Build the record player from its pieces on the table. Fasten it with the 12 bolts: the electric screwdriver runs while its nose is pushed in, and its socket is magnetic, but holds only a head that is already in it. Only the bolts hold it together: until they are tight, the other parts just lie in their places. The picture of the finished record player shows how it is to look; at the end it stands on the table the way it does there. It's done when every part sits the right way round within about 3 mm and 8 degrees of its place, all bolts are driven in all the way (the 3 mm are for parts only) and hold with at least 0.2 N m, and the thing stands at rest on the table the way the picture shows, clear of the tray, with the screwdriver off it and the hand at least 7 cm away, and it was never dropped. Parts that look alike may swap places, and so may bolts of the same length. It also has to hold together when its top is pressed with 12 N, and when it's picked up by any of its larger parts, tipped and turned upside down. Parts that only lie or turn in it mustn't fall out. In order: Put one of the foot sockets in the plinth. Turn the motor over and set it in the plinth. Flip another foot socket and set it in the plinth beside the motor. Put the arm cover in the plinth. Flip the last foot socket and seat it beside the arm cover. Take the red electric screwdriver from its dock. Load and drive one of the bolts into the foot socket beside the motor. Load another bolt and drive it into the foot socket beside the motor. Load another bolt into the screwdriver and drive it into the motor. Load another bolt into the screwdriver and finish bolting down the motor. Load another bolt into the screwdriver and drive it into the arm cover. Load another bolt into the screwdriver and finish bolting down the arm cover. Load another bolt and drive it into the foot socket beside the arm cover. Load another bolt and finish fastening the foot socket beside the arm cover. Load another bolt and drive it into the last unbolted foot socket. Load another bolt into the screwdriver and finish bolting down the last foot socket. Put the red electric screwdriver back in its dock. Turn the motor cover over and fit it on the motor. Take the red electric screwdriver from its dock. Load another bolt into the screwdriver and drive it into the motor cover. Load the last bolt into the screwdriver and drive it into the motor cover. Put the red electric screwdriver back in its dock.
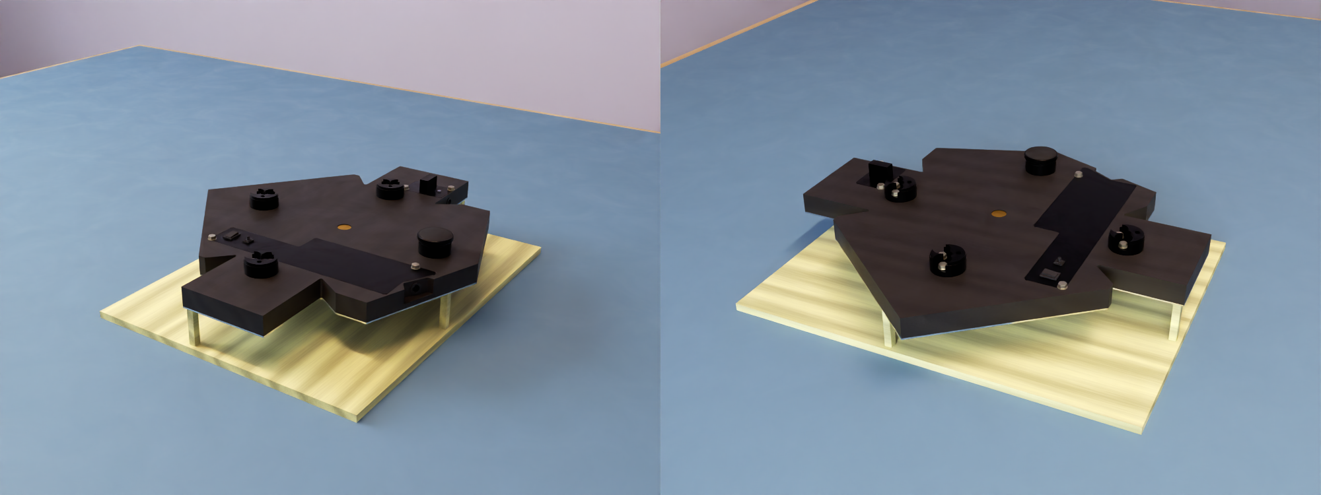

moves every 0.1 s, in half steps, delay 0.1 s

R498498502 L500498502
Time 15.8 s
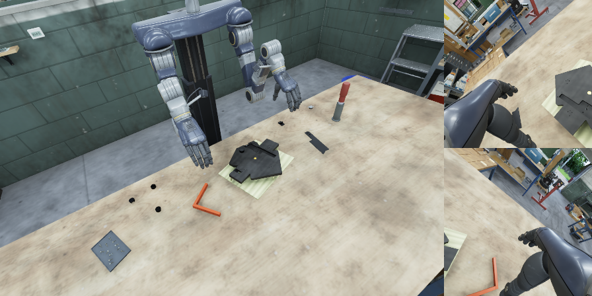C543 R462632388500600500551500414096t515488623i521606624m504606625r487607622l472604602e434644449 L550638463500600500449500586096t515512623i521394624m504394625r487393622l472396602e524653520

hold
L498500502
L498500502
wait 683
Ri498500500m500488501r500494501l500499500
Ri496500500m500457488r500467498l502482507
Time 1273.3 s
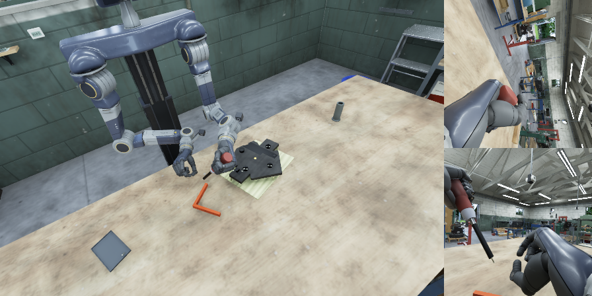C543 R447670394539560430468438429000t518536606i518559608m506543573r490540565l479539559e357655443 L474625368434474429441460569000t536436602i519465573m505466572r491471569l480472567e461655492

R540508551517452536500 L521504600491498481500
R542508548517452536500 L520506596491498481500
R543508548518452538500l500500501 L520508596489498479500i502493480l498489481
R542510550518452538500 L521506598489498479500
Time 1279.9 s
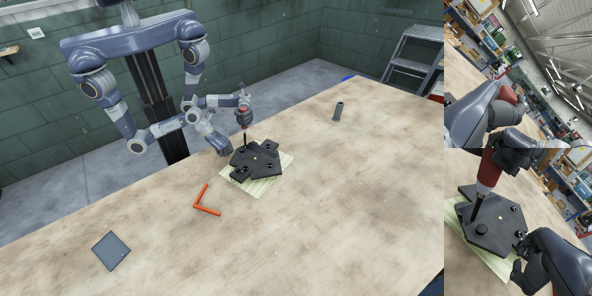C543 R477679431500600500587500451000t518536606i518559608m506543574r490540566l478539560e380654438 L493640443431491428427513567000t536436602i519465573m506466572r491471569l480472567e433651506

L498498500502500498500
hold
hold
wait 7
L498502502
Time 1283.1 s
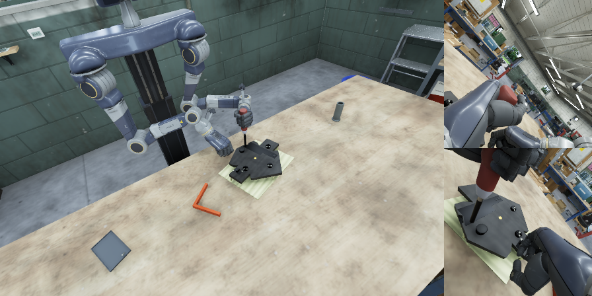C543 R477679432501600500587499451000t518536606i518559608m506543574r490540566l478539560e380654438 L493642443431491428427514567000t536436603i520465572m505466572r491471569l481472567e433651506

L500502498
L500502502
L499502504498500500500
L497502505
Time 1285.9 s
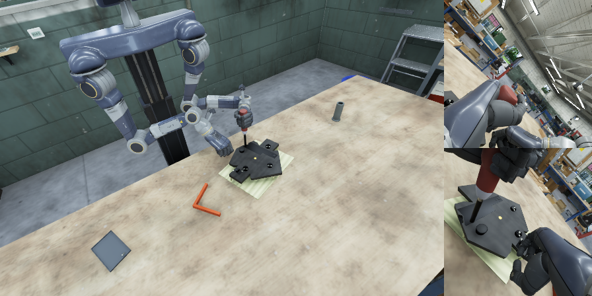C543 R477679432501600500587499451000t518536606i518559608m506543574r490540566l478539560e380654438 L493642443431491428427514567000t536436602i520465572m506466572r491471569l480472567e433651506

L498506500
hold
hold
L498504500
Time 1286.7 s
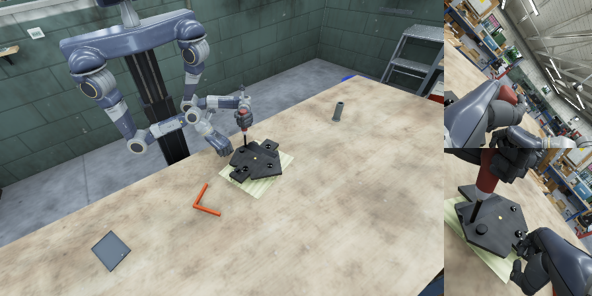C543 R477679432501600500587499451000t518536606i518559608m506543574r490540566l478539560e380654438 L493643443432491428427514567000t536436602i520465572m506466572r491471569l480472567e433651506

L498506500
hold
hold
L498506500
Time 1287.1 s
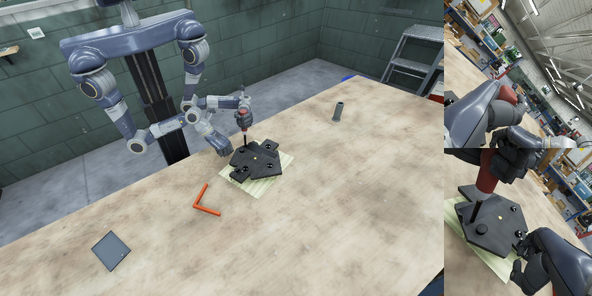C543 R477679432501600500587499451000t518536606i518559608m506543574r490540566l478539560e380654438 L493643443432491428427514567000t536436602i520465572m506466572r491471569l480472567e433651506

hold
hold
hold
hold
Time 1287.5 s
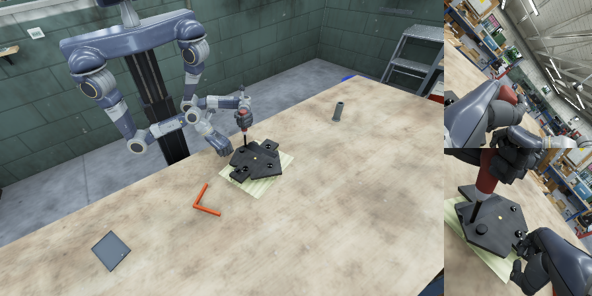C543 R477679432501600500587499451000t518536606i518559608m506543574r490540566l478539560e380654438 L493643443432491428427514567000t536436602i520465572m506466572r491471569l480472567e433651506

L498506500
hold
hold
hold
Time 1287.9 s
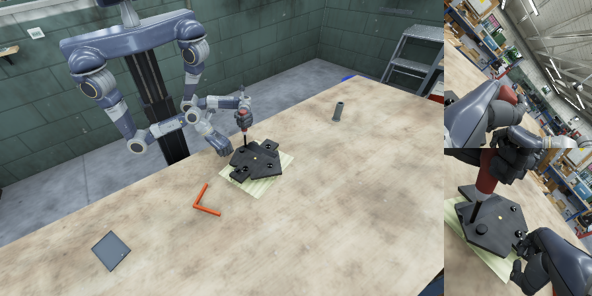C543 R477679432501600500587499451000t518536606i518559608m506543574r490540566l478539560e380654438 L493643443432491428427514567000t536436602i520465572m506466572r491471569l480472567e433651506

L498506500l499489481
hold
hold
Ll498489481
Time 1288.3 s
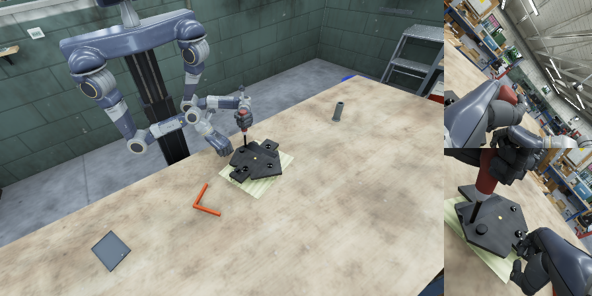C543 R477679432501600500587499451000t518536606i518559608m506543574r490540566l478539560e380654438 L493643443432491428427514567000t536436602i520465572m506466572r491471569l481472567e433651506

hold
Rt500497500i500502500 L498506500
R493498495500502500500 Lm499490482
R482498487500506500500
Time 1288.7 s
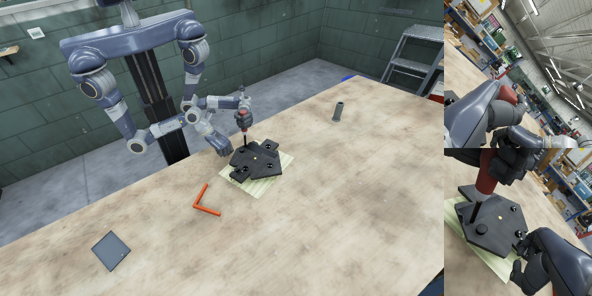C543 R477679431501600500587499451003t518534606i518560608m506544574r490540566l478539560e380654438 L493644443432491428427514567000t536436602i520465572m506466572r491471569l480472567e433651506

R468498472500512498500
R453500458501518496500
R440500446501522496500
R428500434499526496500 Li502492482
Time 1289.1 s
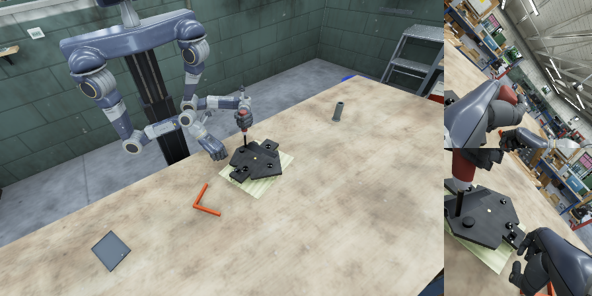C543 R467679422503600500580498440004t518533606i518560608m506544574r490540566l478539560e371655440 L493644443431491428427514567000t536436602i520465572m505466572r491471569l480472567e433651506

R425498428501528496500
R427498430501530496500
R427498432499530496500
R428502434499528496500 L500506500
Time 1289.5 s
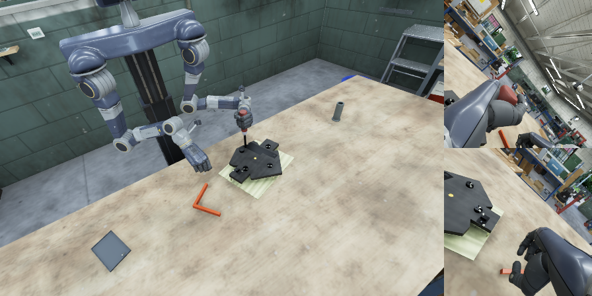C543 R451679407507600500565496424004t518533606i518560608m506544574r490540566l478539560e359655445 L493644443431491428427514567000t537436602i520465572m505466572r491471569l480472567e433651506

R430504436501528496500
R430506436501528496500
R425506432499528496500
R421504431499528496500 L498506500
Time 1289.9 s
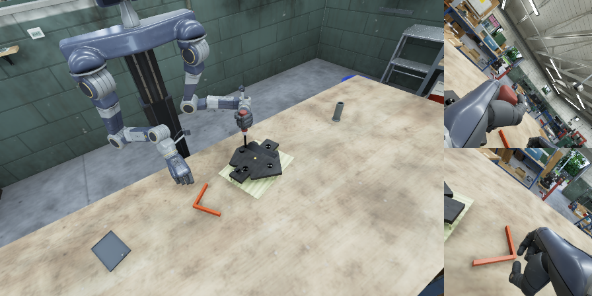C543 R435680392510599499547494412004t518533606i518560608m506544574r490540566l478539560e352654451 L493644443432491427427514567000t537436602i520465572m505466572r491471569l480472567e433651506

R423502430499530496500 Lm500490482
R427500428499530496500 Li501492481l497489481
R427500428501528496500
R425498428501528496500 L500508500
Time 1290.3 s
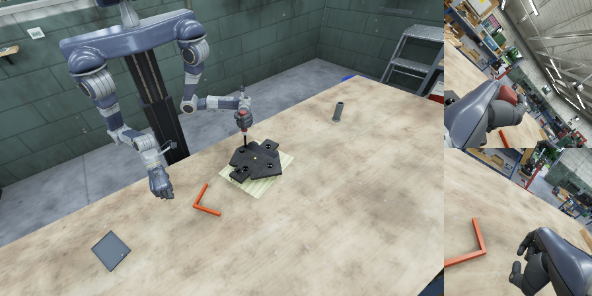C543 R419680376513599497526494404004t518533606i518560608m506544574r490540566l478539560e351653456 L493644443432492428427514567000t537436602i520465572m505466572r491471569l480472567e433651506

R423496429499528496500 Lt497491495
R425496430499528496500 Ll498489481
R430500434501530496500
R432504437501534496500
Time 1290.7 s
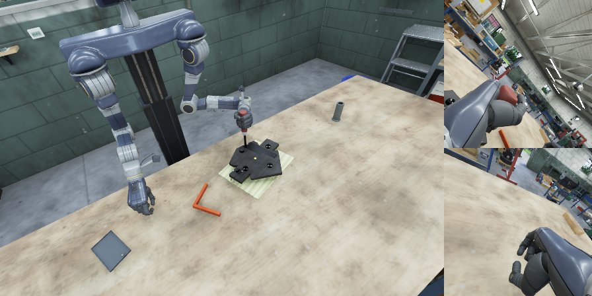C543 R402680360516599495504494400004t518533606i518560608m506544574r490540566l478539560e357654455 L493644443432492428427514567000t536436602i520465572m506466572r491471569l480472567e433651506

R437512443499540494500
R442520450499546494500
R449530455501552492500
R453538458501558492500
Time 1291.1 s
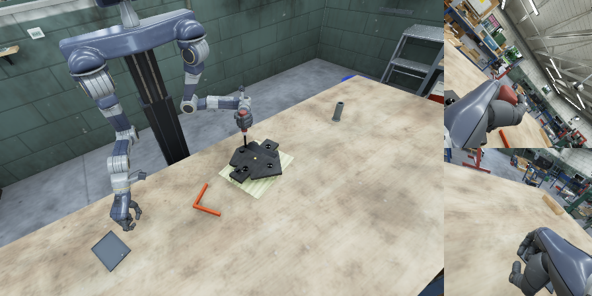C543 R389684348519598490470496405004t518533606i518560608m506544574r490540566l478539560e362655451 L493644443432492428427514567000t536436602i520465572m506466572r491471569l480472567e433651506

R456542462501560492500
R461542465502562490500
R463542465502564490500
R464540465501564492500
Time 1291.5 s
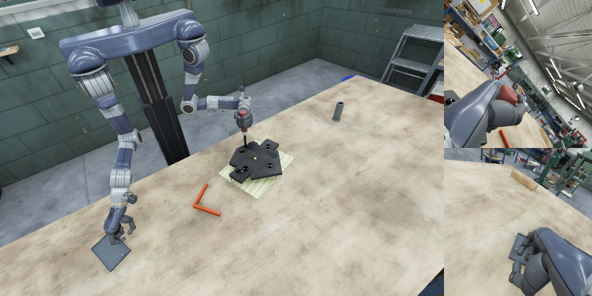C543 R380694339520596483430502429004t518533606i518560608m506544574r490540566l478539560e368656443 L493644443432492428427514567000t536436602i520465572m506466572r491471569l480472567e433651506

R467536468501558492500
R472532474501550492500
R479524481501538494500e532492467
R486516488502524498500
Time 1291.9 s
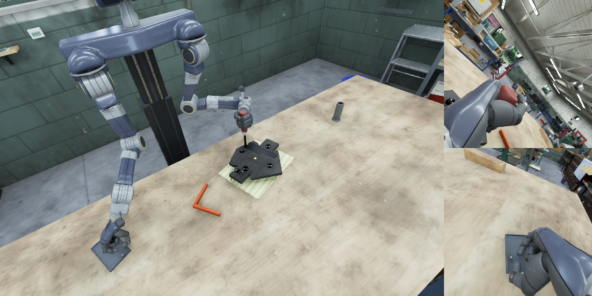C543 R373701333518595476409507460004t518533606i518560608m506544574r490540566l478539560e375654434 L493644443432492428427514567000t536436602i520465572m506466572r491471569l480472567e433651506

R493508495500512500500
R496500499
R500498500500502500500
hold
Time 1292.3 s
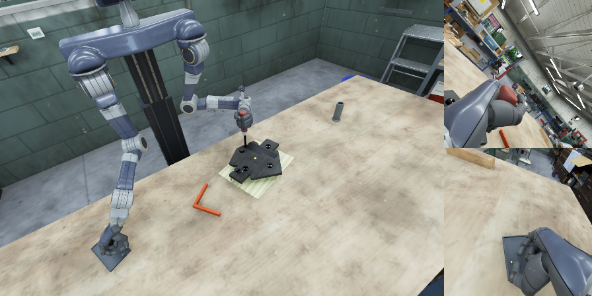C543 R373702332517595475406508466004t518533606i518560608m506544574r490540566l478539560e377654432 L493644443432492428427514567000t536436602i520465572m506466572r491471569l480472567e433651506

Lm500490481
Ll499489481
hold
hold
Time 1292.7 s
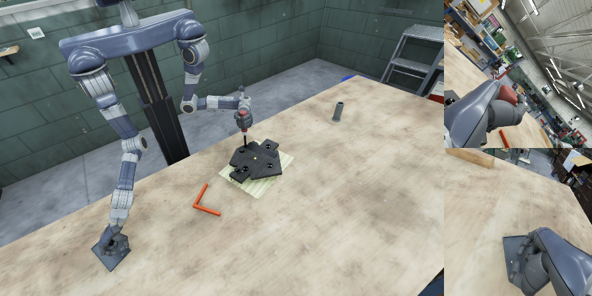C543 R373702332517595475406508466004t518533606i518560608m506544574r490540566l478539560e377654432 L493644443432492428427514567000t536436602i520465572m506466572r491471569l481472567e433651506

Ll498489481
hold
hold
hold
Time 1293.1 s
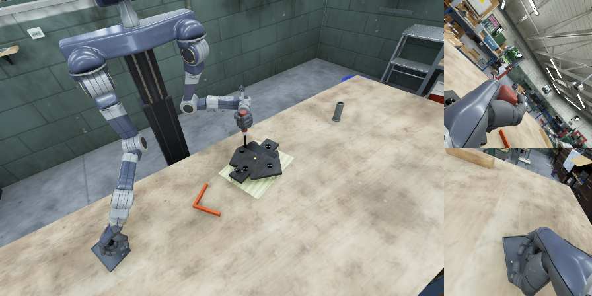C543 R373702332517595475406508466004t518533606i518560608m506544574r490540566l478539560e377654432 L493644443432492428427514567000t536436602i520465572m506466572r491471569l480472567e433651506

hold
hold
hold
Lm499490482
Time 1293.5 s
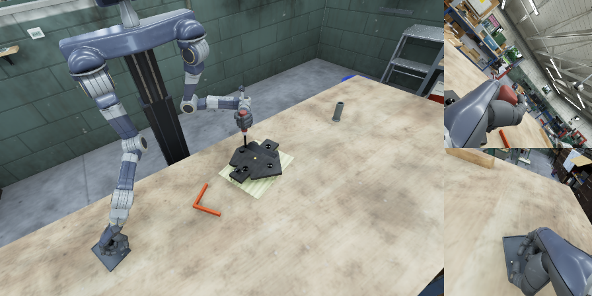C543 R373702332517595475406508466004t518533606i518560608m506544574r490540566l478539560e377654432 L493644443432492428427514567000t536436602i520465572m506466572r491471569l480472567e433651506

hold
R500502502
R500508502 Li501492481
R502514502
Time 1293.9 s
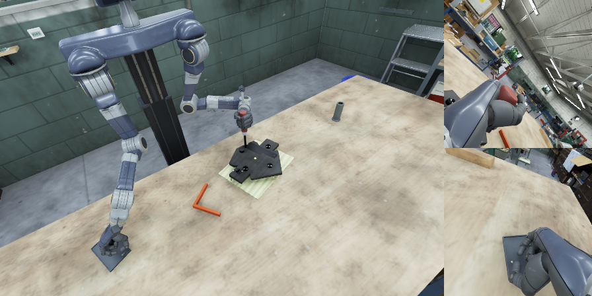C543 R373703332517595475406508466004t518533606i518560608m506544574r490540566l478539560e377654432 L493644443432492428427514567000t536436602i520465572m505466572r491471569l480472567e433651506

R504520499
R504522499
R500516502
R500508502
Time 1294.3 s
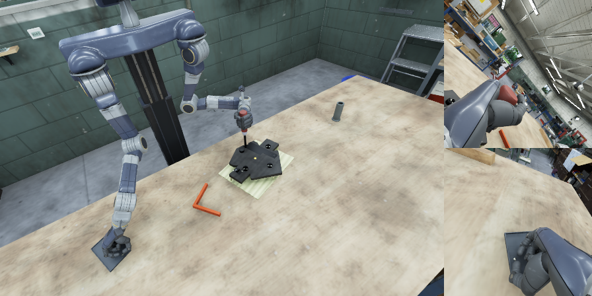C543 R373707332517595475406508466004t518533606i518560608m506544574r490540566l478539560e377654432 L493644443432492428427514567000t536436602i520465572m505466572r491471569l480472567e433651506

Ll497489482
Ri499501501
Rt499500501
hold
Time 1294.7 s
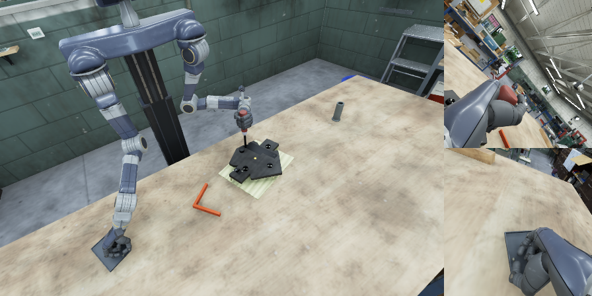C543 R373707332517595475406508466004t518533606i518560608m506544574r490540566l478539560e377654432 L493644443432492428427514567000t536436602i520465572m505466572r491471569l480472567e433651506

Lt498490494
Ll498489481
Rt500499500i499502500
R500504502
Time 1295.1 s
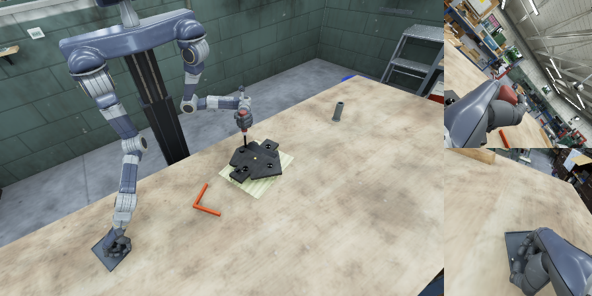C543 R373707332517595475406508466004t517533606i518561608m506544574r490540566l478539560e377654432 L493644443432492428427514567000t537436603i520465572m505466572r491471569l480472567e433651506

Lm500490481r499487480
R500504500t501501501i500499501
Rt500504501i500496501
R500504500500500498500
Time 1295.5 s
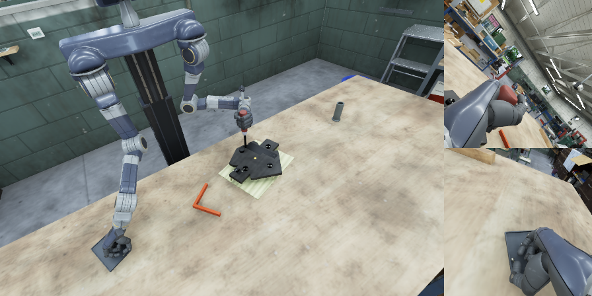C543 R373707332517595475406507466002t518534606i518560607m506544574r490540566l478539560e377654432 L493644443432492428427514567000t537436603i520465572m506466572r492471569l480472567e433651506

Ri501496500
Ri500495500
Rt500501500
Rt500496500i500496500
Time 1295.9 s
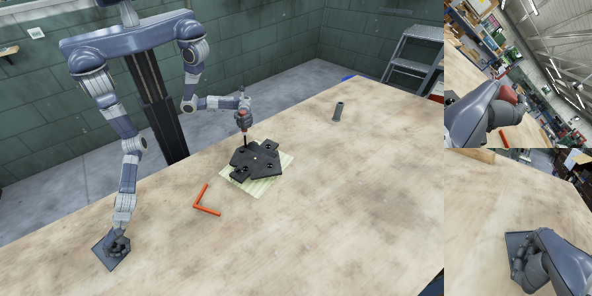C543 R373708332517595475406508466000t517538606i519554608m507544574r490540566l478539560e377654432 L493644443431492428427514567000t537436603i520465572m506466572r492471569l480472567e433651506

Rt500498500i500499499l501500499 Lr498488480
Rt501501500i501498499m500500498r500500498l501500498 Ll498489481
R502504502t501504498i501497498m500500497r500500497l501500497
Rt501504499m500500497r500500497
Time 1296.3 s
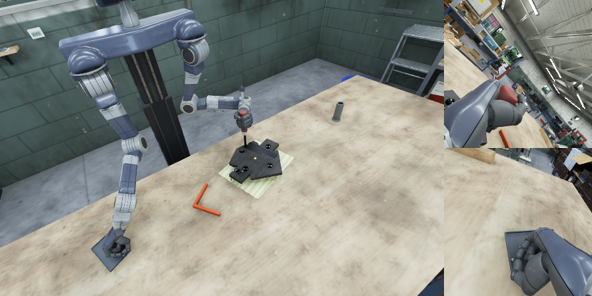C543 R373708332517595475406508466000t518538605i520552606m507544572r490540564l479539558e377654432 L493644443432492428427514567000t537436603i520465572m506466572r491471569l481472567e433651506

Rt500503499i500497499m500500497r500500497l501500497
R502504500m500500497r500500497
Rm500500497r500500497l500500498
Rt500503499m500500497r500500497l500500498
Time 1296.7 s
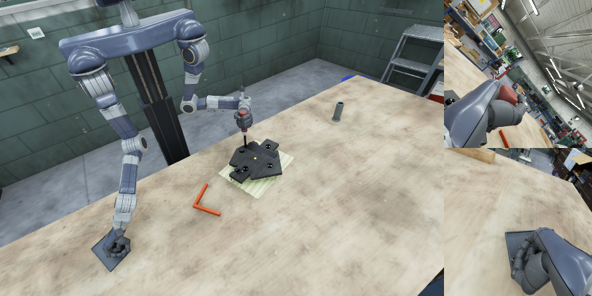C543 R373708331517595475406508466000t518539605i520551606m507544569r490540561l479540555e377654432 L493644443432492428427514567000t537436603i520465572m506466572r491471569l481472567e433651506

Ri500497499m500500497l500500498 Lt497490494
Rm500500497r500501497l500501498
Rm500500497l500501498
Rm500500497l500501498
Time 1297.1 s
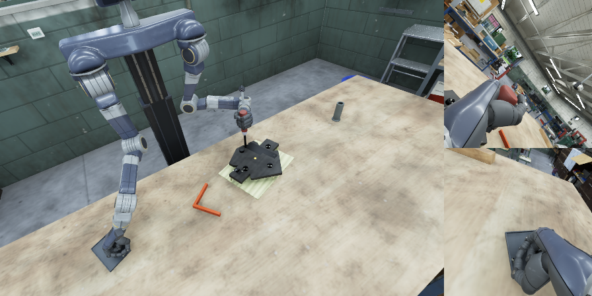C543 R373708331517595475406508466000t518539605i519551606m507544565r490541558l479540553e377654432 L493644443431492428427514567000t536436603i520465572m506466572r491471569l481472567e433651506

Rm500501498r500501498
Rl500501499
R502502502m500501499r500501499l500501499
R502498502r499502499 Lr498488480
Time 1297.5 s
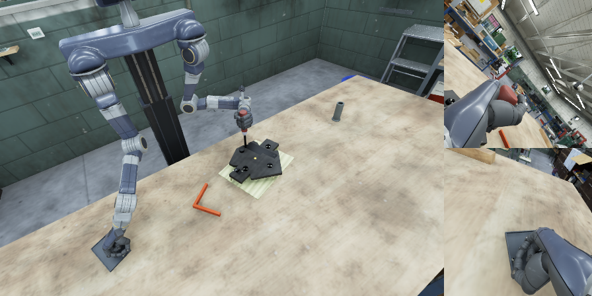C543 R373708331517595475406508466000t518539605i519551606m507545563r490542556l478541551e377654432 L493644443431492428427514567000t536436603i520465572m506466572r491471569l481472567e433651506

R502492502
R502486502t501504499
R502486502 Lm499490482
R500492500
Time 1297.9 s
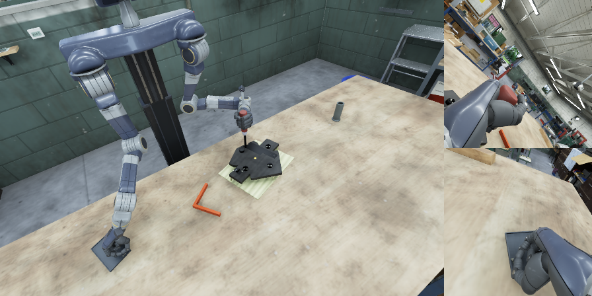C543 R374706332517595475406508466000t518540605i519551606m507545563r490543556l478542551e377654432 L493644443432492428427514567000t536436603i520465572m505466572r491471568l480472567e433651506

Ri501496499
hold
hold
Rt500505498i500496498
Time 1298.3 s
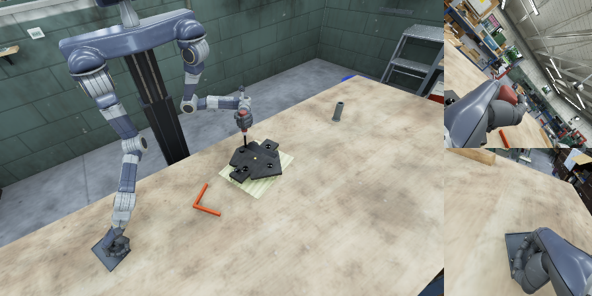C543 R373706331518595475406508466000t518539606i520550607m507545563r490543556l478542551e377654432 L493644443432492428427514567000t536436603i520465572m505466572r491471568l480472567e433651506

hold
hold
hold
hold
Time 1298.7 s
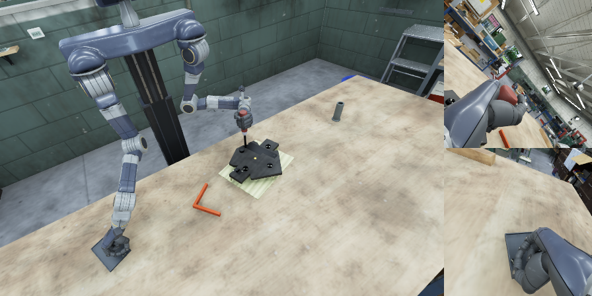C543 R373706331518595475406508466000t517540606i519550607m507545563r490543556l478542551e377654432 L493644443432492428427514567000t536436603i520465572m505466572r491471568l480472567e433651506

Lm500490482
hold
hold
Lt498490493
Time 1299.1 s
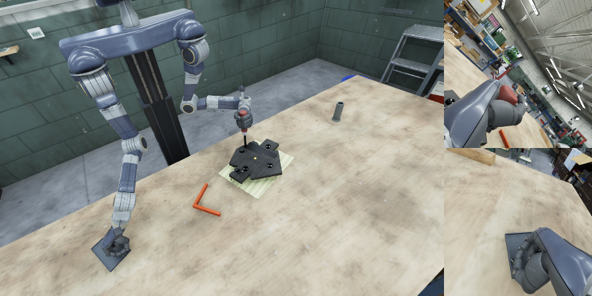C543 R373706331518595475406508466000t517540606i519550607m507545563r490543556l478542551e377654432 L493644443432492428427514567000t536436603i520465572m506466572r491471568l480472567e433651506

hold
hold
hold
hold
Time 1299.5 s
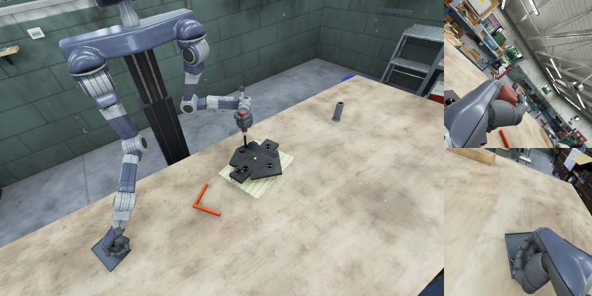C543 R373706331518595475406508466000t517540606i519550607m507545563r490543556l478542551e377654432 L493644443432492428427514567000t537436602i520465572m506466572r491471568l480472567e433651506

hold
hold
hold
hold
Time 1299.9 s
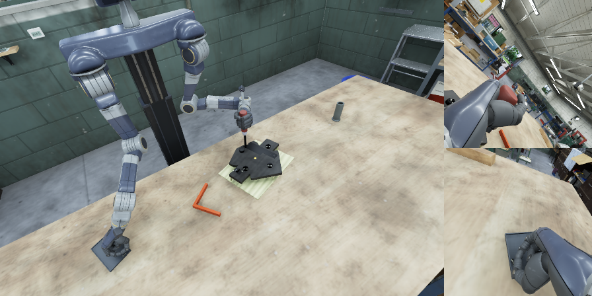C543 R373706331518595475406508466000t517540606i519550607m507545563r490543556l478542551e377654432 L493644443432492428427514567000t537436602i520465572m506466572r491471568l480472567e433651506

hold
Lt497491494
hold
Ll499489481
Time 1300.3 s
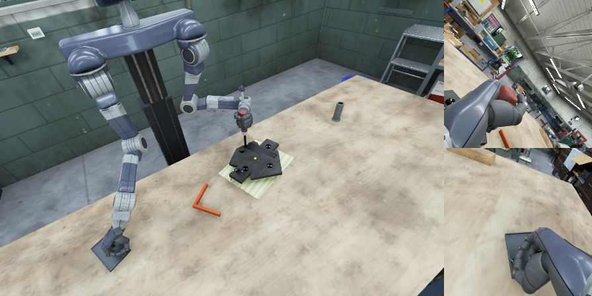C543 R373706331518595475406508466000t517540606i519550607m507545563r490543556l478542551e377654432 L493644443432492428427514567000t536435602i520465572m506466572r491471568l480472567e433651506

Lt497491495
hold
hold
Ll498489481
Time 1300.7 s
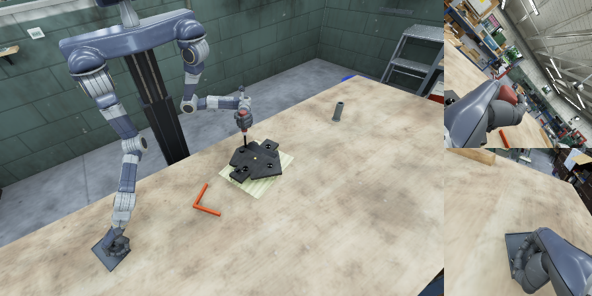C543 R373706331518595475406508466000t517540606i519550607m507545563r490543556l478542551e377654432 L493644443432492428427514567000t536436602i520465572m506466572r491471569l481472567e433651506

hold
hold
hold
Ll498489482
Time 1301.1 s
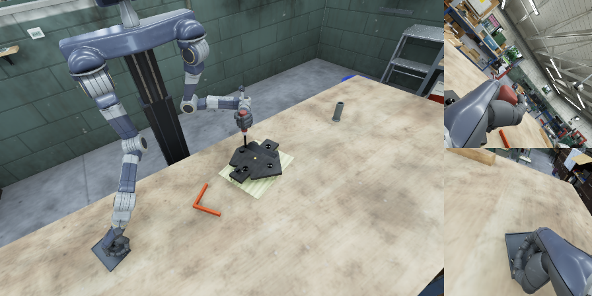C543 R373706331518595475406508466000t517540606i519550607m507545563r490543556l478542551e377654432 L493644443432492428427514567000t536436602i520465572m506466572r491471569l480472567e433651506

hold
hold
hold
hold
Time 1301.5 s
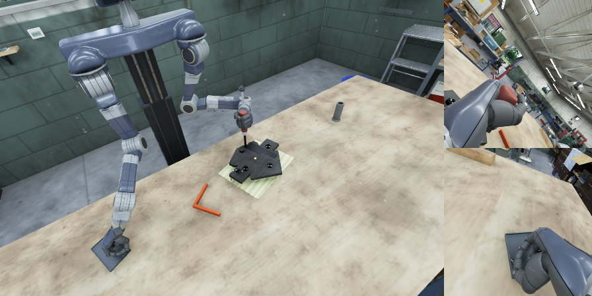C543 R373706331518595475406508466000t517540606i519550607m507545563r490543556l478542551e377654432 L493644443432492428427514567000t536436602i520465572m506466572r491471569l480472567e433651506

hold
hold
hold
hold
